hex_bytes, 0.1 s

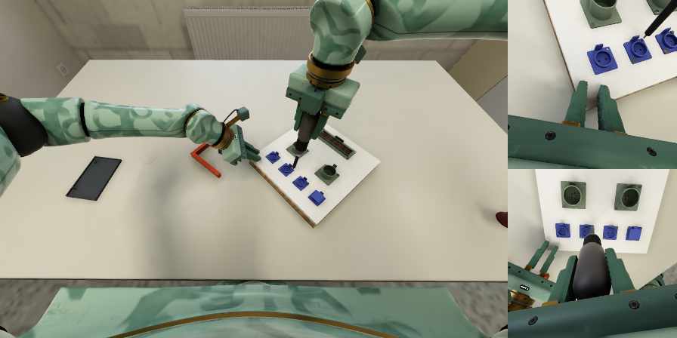R 119 301 294, 0 100 0, 82 0 -57, 34. L 6 463 340, 67 74 11, 16 0 -99, 15. Base. Head 0 58. Camera 511, 0 85 53, 100 0 0

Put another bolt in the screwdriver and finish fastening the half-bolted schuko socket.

7FF806814800800800FFF800800800800800800DDE800800800800800
